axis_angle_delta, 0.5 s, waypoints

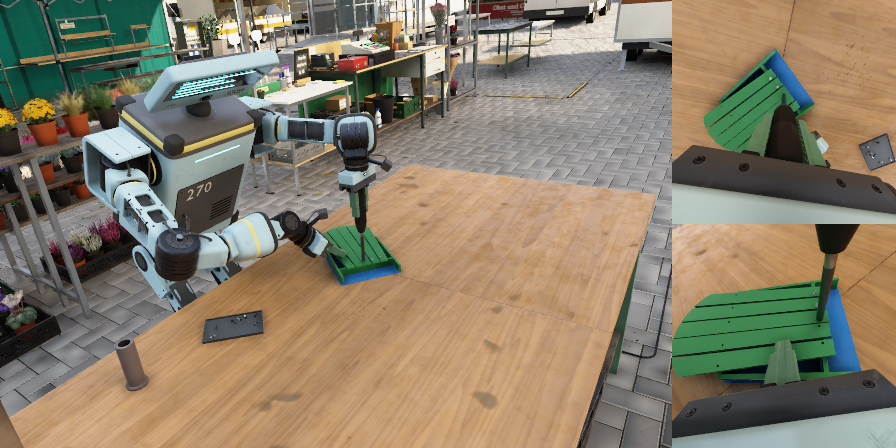R 500 109 807, 38 67 -64, 87 -50 0, 0. L 573 118 955, 0 0 -100, 0 -100 0, 33. Base. Camera 1285 -902 1484, -56 72 -41, 81 58 -9

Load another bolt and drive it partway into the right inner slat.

right position: -0.6 -2.4 2.0; rotation: -0.07 0.77 -0.63 7.6; gripper: 1.5
left position: -2.2 0.6 5.3; rotation: -0.90 0.43 0.00 10.0; gripper: 0.0
base: 0.0 0.0 0.0
